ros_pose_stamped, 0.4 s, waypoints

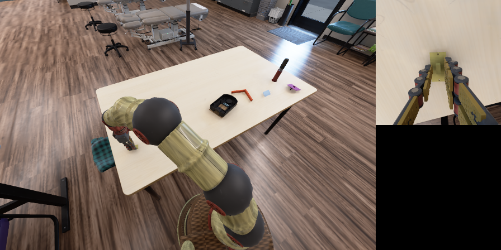R 488 475 28, 1 0 -100, -100 -10 -1, 21. Base. Camera 49 188 792, 58 -8 -81, -13 -99 1
pose: {position: {x: 0.4879, y: 0.4751, z: 0.0283}, orientation: {x: -0.740, y: 0.672, z: -0.005, w: 0.003}}
gripper: {position: 0.0213}
base: {forward: 0.0000, left: 0.0000, turn_left: 0.000}

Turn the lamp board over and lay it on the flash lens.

pose: {position: {x: 0.4882, y: 0.4753, z: 0.0279}, orientation: {x: -0.740, y: 0.673, z: -0.005, w: 0.002}}
gripper: {position: 0.0063}
base: {forward: -0.0001, left: 0.0002, turn_left: 0.000}
